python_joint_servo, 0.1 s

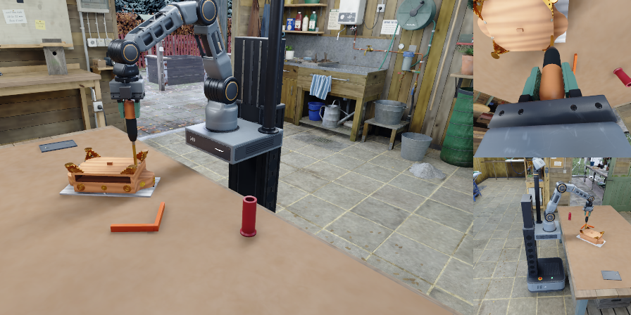R joints -5 16 103 0 62 132, 491 39 281, 0 -1 -100, -80 59 0, 34. Torso joints 500. Base. Camera 949 977 549, -66 -65 -39, -71 70 3
arm.servo_j([-0.090, 0.272, 1.790, -0.001, 1.079, 2.302])
arm.gripper.move(0.034)
torso.move(0.500)
base.move(0.000, 0.000, 0.000)

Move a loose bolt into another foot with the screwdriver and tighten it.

arm.servo_j([-0.091, 0.272, 1.791, -0.002, 1.078, 2.215])
arm.gripper.move(0.020)
